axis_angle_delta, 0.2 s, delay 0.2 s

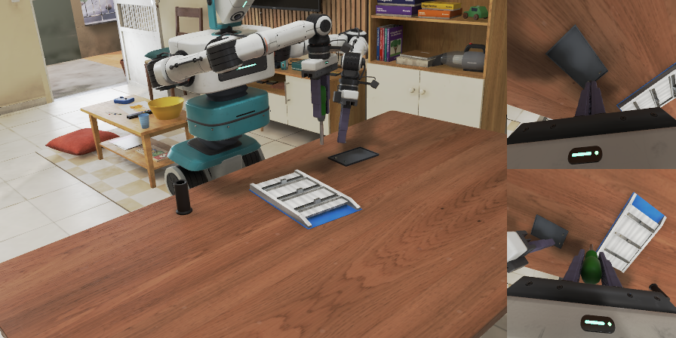R 422 71 219, 1 0 -100, 21 -98 0, 35. L 364 224 72, 6 -28 -96, 77 -59 22, 2. Base. Camera 1553 -1097 722, -73 57 -39, 64 77 -7

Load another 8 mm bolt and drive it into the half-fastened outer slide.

right position: 0.0 0.0 0.1; gripper: 0.0
left position: 0.5 -1.4 0.5; rotation: -0.31 0.28 0.91 29.3; gripper: 0.0
base: 0.0 0.0 0.0
